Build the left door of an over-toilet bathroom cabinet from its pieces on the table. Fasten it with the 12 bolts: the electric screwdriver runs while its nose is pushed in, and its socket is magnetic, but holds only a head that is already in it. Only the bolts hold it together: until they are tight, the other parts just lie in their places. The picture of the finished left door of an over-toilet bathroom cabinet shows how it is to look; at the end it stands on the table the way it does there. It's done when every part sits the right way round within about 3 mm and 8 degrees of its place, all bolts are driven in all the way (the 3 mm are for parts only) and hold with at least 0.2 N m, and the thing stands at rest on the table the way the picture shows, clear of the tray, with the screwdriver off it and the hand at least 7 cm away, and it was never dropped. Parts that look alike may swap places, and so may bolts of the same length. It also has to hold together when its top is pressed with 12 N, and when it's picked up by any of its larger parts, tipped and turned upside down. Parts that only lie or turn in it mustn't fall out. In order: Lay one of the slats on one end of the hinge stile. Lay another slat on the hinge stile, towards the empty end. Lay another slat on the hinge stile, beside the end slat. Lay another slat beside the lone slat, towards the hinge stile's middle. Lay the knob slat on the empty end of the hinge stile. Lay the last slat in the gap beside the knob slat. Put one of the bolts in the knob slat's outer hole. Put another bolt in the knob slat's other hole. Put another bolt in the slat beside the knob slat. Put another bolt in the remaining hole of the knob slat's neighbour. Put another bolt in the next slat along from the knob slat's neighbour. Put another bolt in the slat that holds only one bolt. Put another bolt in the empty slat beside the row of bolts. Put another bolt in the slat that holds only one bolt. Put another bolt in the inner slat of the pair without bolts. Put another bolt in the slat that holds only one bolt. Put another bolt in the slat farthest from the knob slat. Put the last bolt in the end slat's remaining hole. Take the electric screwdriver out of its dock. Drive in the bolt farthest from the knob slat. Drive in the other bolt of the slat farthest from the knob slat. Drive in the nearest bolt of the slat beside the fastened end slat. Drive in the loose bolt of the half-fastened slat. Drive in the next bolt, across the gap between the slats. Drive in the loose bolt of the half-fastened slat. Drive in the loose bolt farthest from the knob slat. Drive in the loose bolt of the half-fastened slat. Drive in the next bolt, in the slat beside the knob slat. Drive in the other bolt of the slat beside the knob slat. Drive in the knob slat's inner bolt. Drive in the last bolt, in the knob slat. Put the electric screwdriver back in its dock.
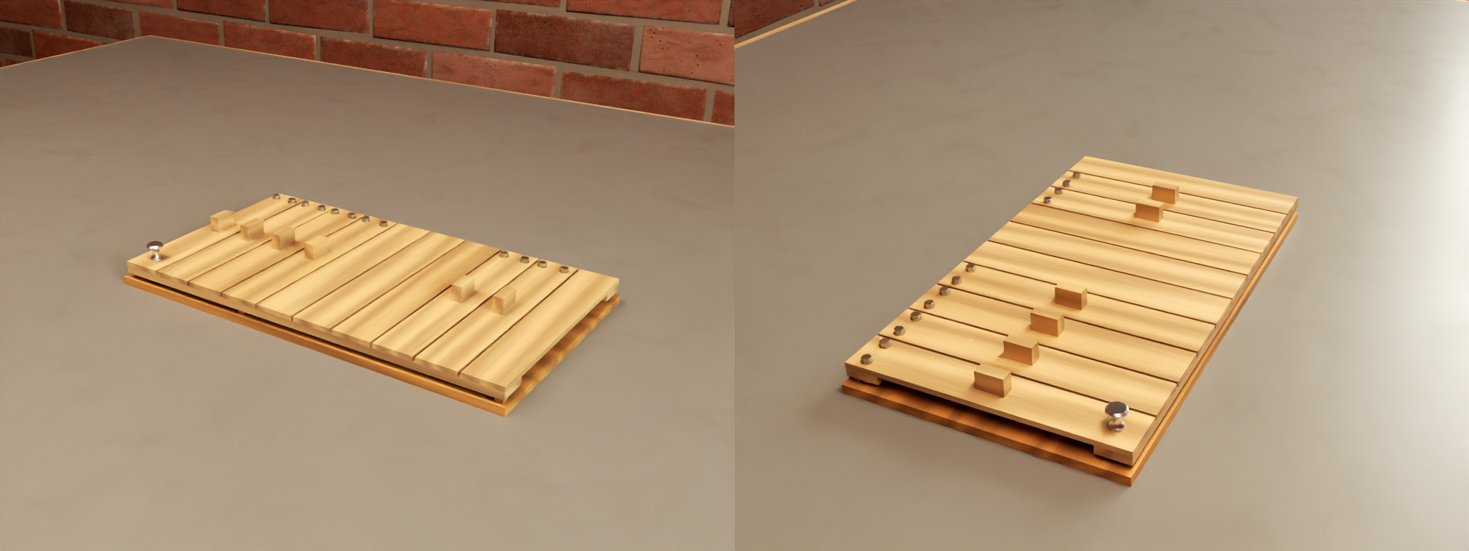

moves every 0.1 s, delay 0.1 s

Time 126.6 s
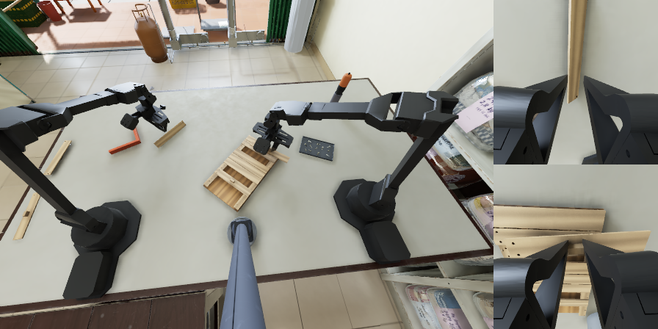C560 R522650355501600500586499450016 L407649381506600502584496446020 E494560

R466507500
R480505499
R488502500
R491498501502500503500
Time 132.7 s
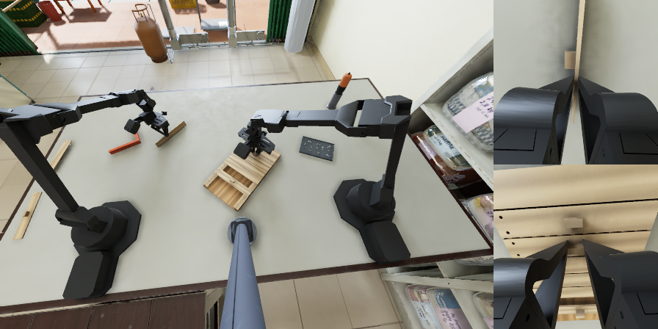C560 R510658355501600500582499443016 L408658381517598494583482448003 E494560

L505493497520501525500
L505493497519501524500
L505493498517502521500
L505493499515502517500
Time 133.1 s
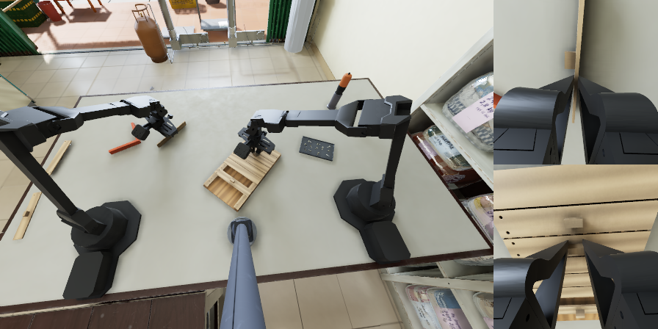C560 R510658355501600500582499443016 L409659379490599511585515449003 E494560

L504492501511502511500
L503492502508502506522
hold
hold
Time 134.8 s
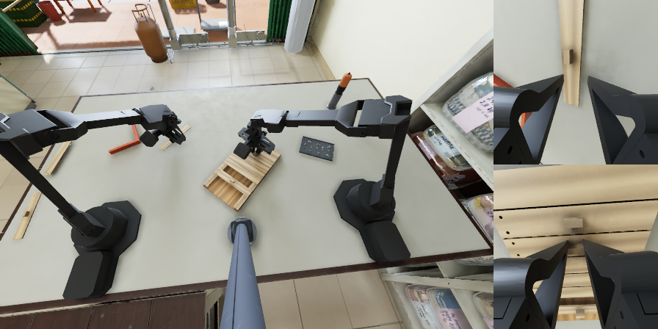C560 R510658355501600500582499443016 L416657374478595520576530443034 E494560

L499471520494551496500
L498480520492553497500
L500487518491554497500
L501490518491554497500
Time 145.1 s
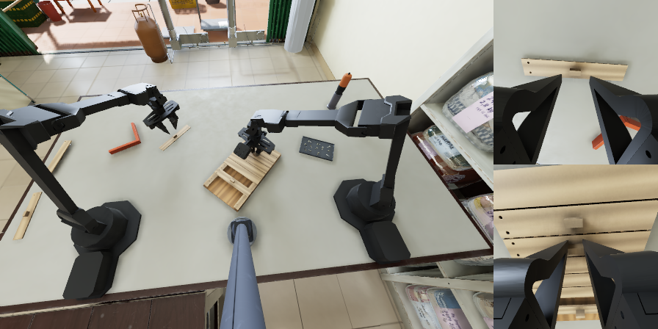C560 R510659355501600500582499443020 L416651383506600502446505416035 E494560

R498499502
R496493503501500502500 L500498504502501500500
R493483505502500505500 L502509502
R491476506503500506500 L503517501
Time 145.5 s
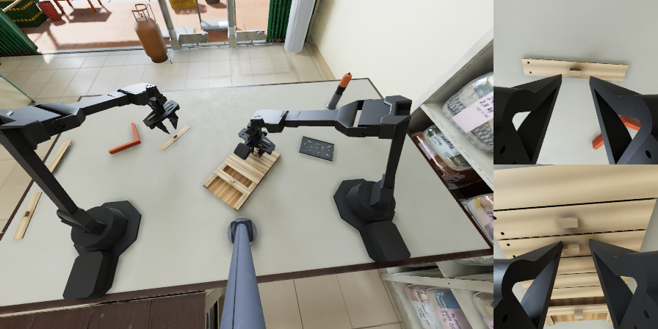C560 R511659354502600499582498443033 L416651383506600502446505416035 E494560

R491470506 L503520500501501500500
R492464506 L503517500
R493460505 L503513500
R503463506501498504478 L503509501
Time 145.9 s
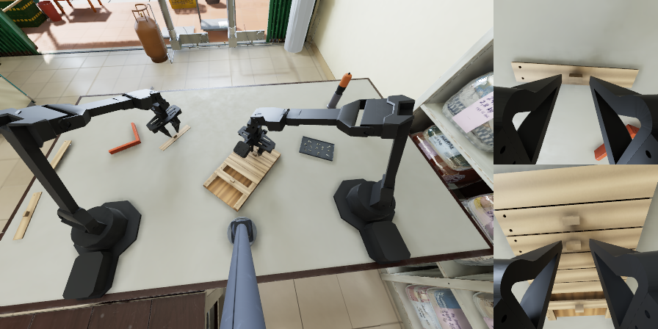C560 R510655354501600499582499443033 L416658383506600502446505416035 E494560

R518471509498495501500 L503505501
R536479514494491499500 L503502501501501500466
R555486518490488497500
R565488519488487498500
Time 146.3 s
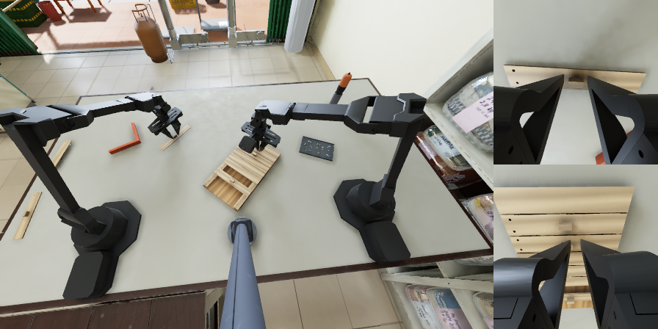C560 R516651356503600495586495449011 L416661383506600502446505416025 E494560

R569488519486488499500
R568488518485489501500
R568488517485489503500
R568488516484490505500
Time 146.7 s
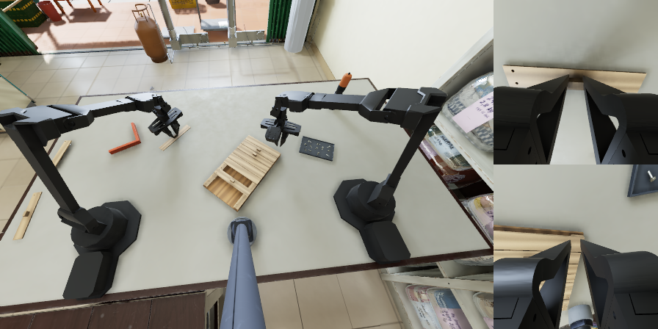C560 R538651362509597479592484465011 L416661383506600502446505416017 E494560

R569488517485492507500
R568490516484494508500
R568494515483496510500
R567496515483497512500
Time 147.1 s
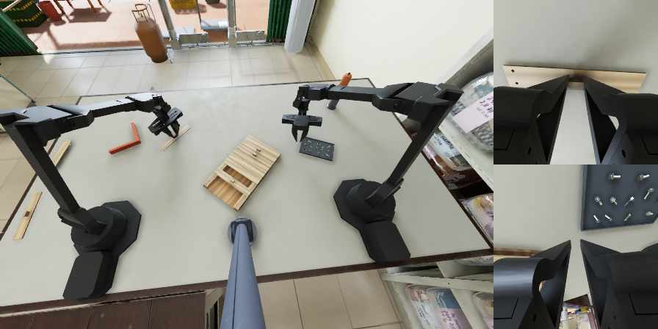C560 R560650366506592462596484478011 L416661383506600502446505416017 E494560

R566497517484498514500
R561502516486500514500
R552506514489501514500
R539509512493502511500
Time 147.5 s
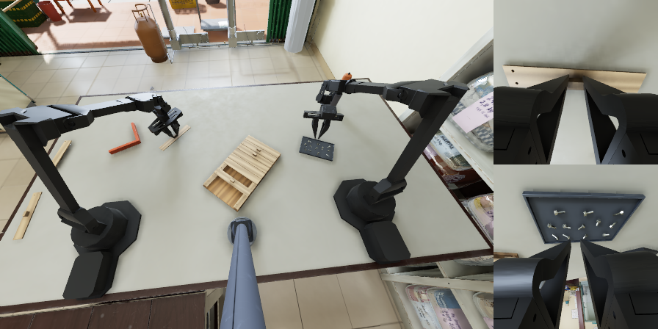C560 R580651371495584446598495483011 L416661383506600502446505416017 E494560

R524511508497502507500
R512510505
R504507504501501502500
R502504502
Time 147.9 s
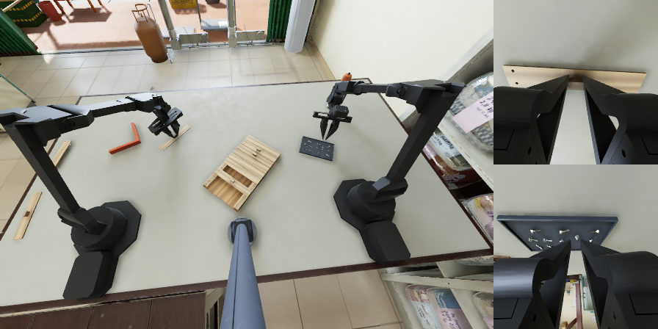C560 R589655373488580442598501481011 L416661383506600502446505416017 E494560

hold
hold
hold
hold
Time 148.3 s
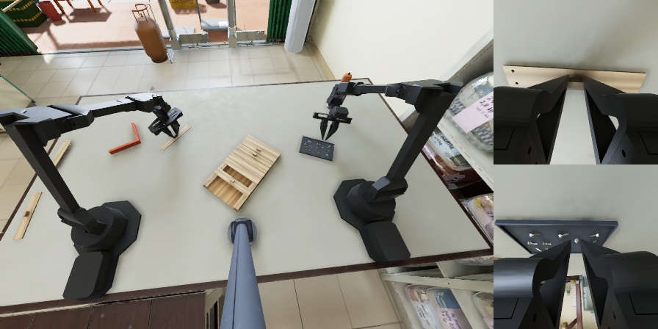C560 R589656373488580442598501480011 L416661383506600502446505416017 E494560

hold
R500498501
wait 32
R499498499 L504491501
R497497493502502501500 L505474503503500499500
R495498486503504501500 L511458501504497498500
R494499483504505501500 L525446493504489497500
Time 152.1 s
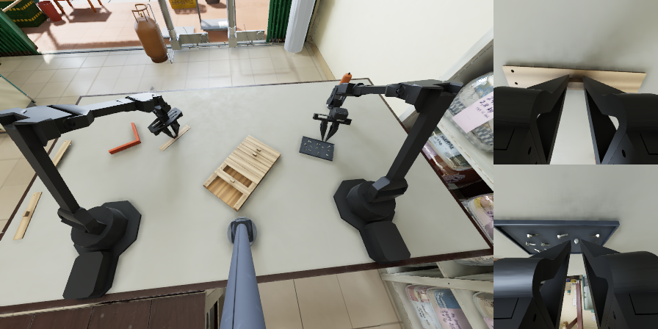C560 R589657371487580441598501480011 L416660382505600500446503416017 E494560

R494502485 L540445484504482497500
R495507489502502501500 L553458471502476497500
R496509493500501501500 L560472463500473497500
R497507497 L561480459499471497500
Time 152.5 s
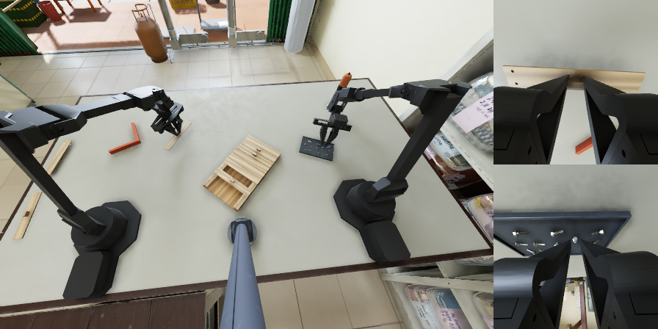C560 R588660366484581443597502476011 L426650376506600502466504406017 E494560

R498505498500500500488 L560486458498470498500
L561489460498470498500
L562491461498470498500
L563491462499470498500
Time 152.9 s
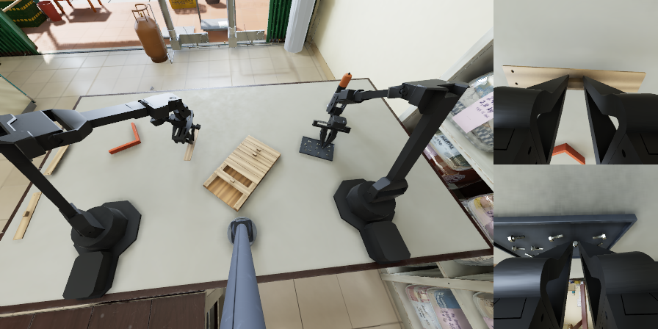C560 R588661366484580442597501475006 L444649363506600499501499400017 E494560

L564491463499470499500
L564492462498470499500
L563491461498469499500
L562491461498469499500
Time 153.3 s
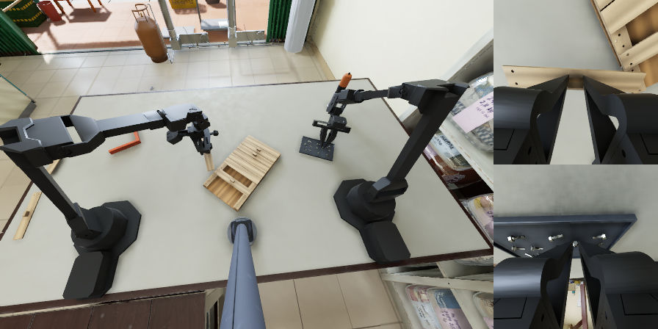C560 R588661366484580442597501475006 L463648350506600498537496407017 E494560

L561491461498468498500
L561492461498469498500
L558494462498470498500
L551499466499475499500
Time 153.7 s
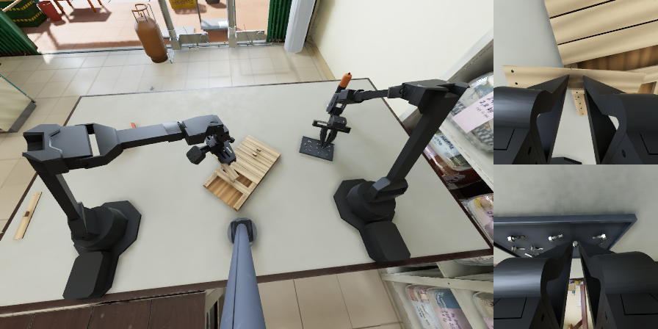C560 R588661366484580442597501475006 L480648338506600497568494427017 E494560

L542502472499480499500
L529504481500488498500
L518504490
L509503496501498498500
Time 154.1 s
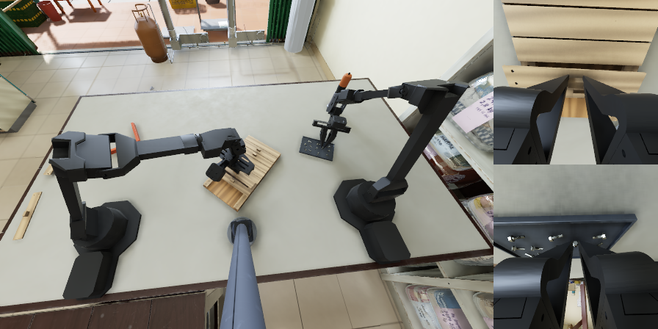C560 R588661366484580442597501475006 L491652328505600496582493444017 E494560

L505502498
L503500498
hold
hold
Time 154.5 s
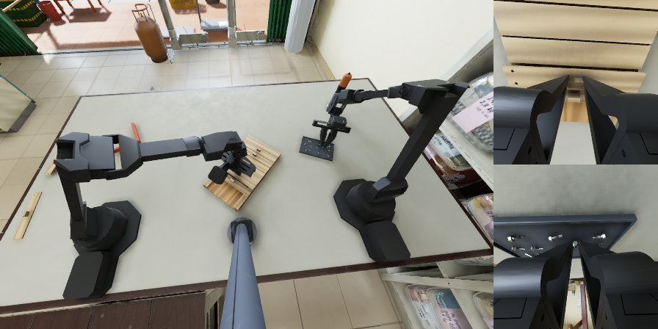C560 R588661366484580442597501475006 L492654328506600497583493444017 E494560

hold
hold
hold
hold
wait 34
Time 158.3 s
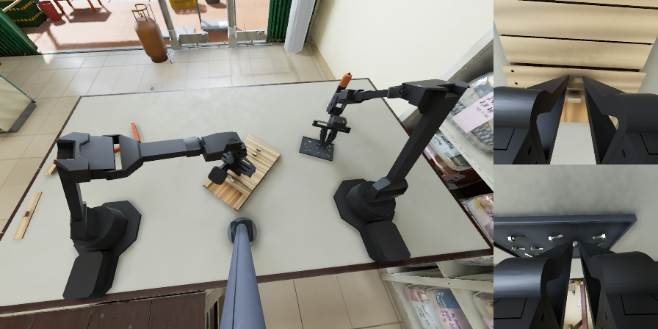C560 R588661366484580442597501475006 L492654328506600496583493444017 E494560

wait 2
L503495499
L502496500500499499500
L502498501
L502499501
L502499501
hold
L502498501
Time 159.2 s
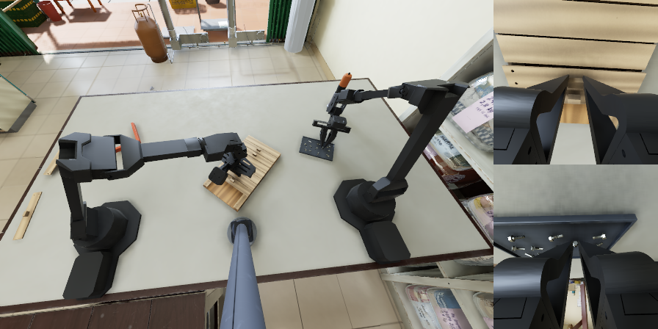C560 R588661366484580442597501475006 L492655328505600496583493445017 E494560

L502498501
L501499501
L501499501
hold
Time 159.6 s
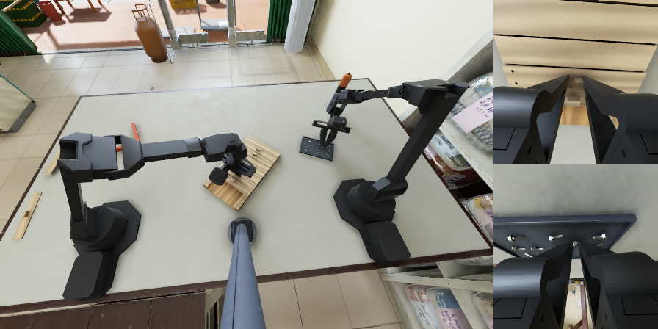C560 R588661366484580442597501475006 L492656328506600496583493445017 E494560

L500500500
hold
L500499500500499500500
hold
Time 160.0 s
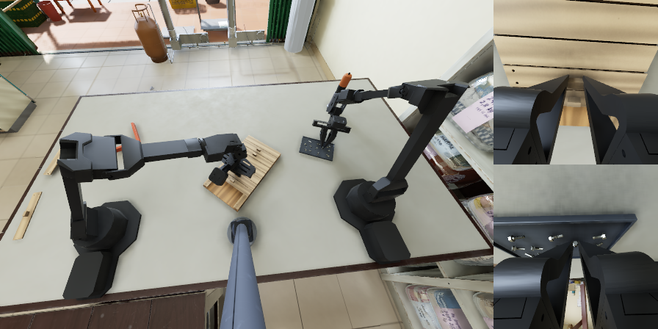C560 R588661366484580442597502475006 L492656328506600496583493445017 E494560

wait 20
L501498499500500500517
hold
hold
hold
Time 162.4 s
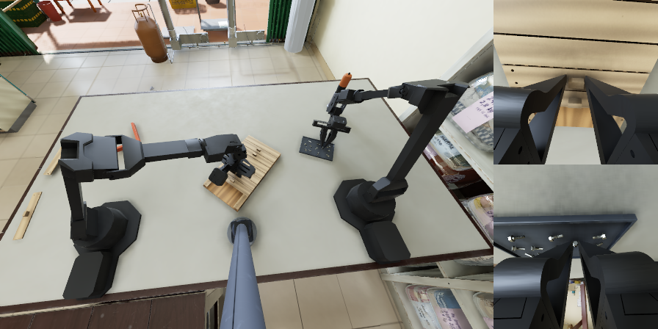C560 R588661366484580442597502475006 L492657328505600496583494445028 E494560

L503494500
L505485501501500497500
L508475503502500495500
L509468503502500494500
L509463503
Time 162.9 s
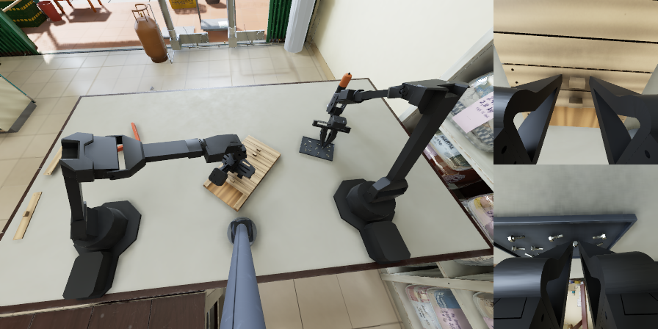C560 R588661366484580442597502475006 L491657328504600496583494445034 E494560

L509458503
L507456503503500494493
L494463504503501495500
L478472506503502496500
